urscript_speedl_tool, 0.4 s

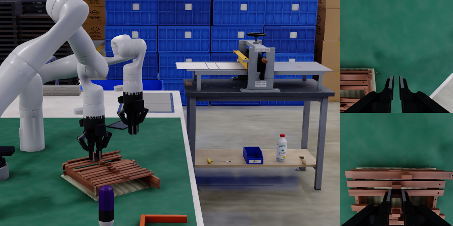R -264 592 1757, 0 100 0, 81 0 59, 17. L -139 544 1926, 0 100 0, 81 0 58, 11. Camera 669, 0 24 97, 100 0 0

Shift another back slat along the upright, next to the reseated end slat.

speedl(in_tool([0.000, 0.000, 0.000, 0.00, 0.00, 0.00]), a=5) # right
rq_move(171) # right
speedl(in_tool([0.000, 0.000, 0.000, 0.00, 0.00, 0.00]), a=5) # left
rq_move(222) # left
